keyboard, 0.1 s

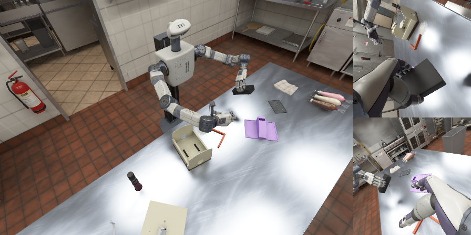R 228 775 704, 10 52 85, 99 6 -15, 94, tips 15 -8 124, 21 98 126, 4 103 125, -12 103 122, -28 102 104. L 458 892 1063, 37 86 -36, 68 2 74, 69, tips 16 -6 125, 21 -90 125, 4 -90 125, -13 -90 122, -27 -85 109. Base. Camera 1075, -5 75 66, 100 7 0

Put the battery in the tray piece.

R> w1 L> a12 r7 s15 k6 e1 l4 x15
